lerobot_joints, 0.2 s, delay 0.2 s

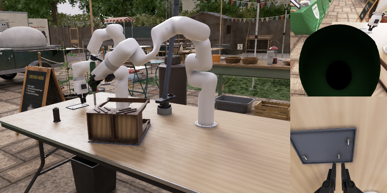R joints -102 -3 32 151 10 41 19, 179 -623 54, 2 19 -98, -99 13 0, 12. L joints 11 14 16 102 55 52 87, 566 -47 308, 3 -78 -63, -100 -4 0, 29. Camera 1466 958 544, -77 -59 -23, -60 80 -3
{"right_j1.pos": -102.1, "right_j2.pos": -3.0, "right_j3.pos": 32.0, "right_j4.pos": 151.3, "right_j5.pos": 10.0, "right_j6.pos": 41.5, "right_j7.pos": 19.2, "right_grip.pos": 13, "left_j1.pos": 10.7, "left_j2.pos": 14.0, "left_j3.pos": 15.7, "left_j4.pos": 101.5, "left_j5.pos": 55.0, "left_j6.pos": 51.7, "left_j7.pos": 86.7, "left_grip.pos": 33}

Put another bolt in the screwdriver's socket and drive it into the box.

{"right_j1.pos": -102.1, "right_j2.pos": -3.0, "right_j3.pos": 32.0, "right_j4.pos": 151.3, "right_j5.pos": 10.0, "right_j6.pos": 41.5, "right_j7.pos": 19.2, "right_grip.pos": 13, "left_j1.pos": 10.6, "left_j2.pos": 14.5, "left_j3.pos": 15.8, "left_j4.pos": 102.2, "left_j5.pos": 55.6, "left_j6.pos": 51.0, "left_j7.pos": 85.5, "left_grip.pos": 0}
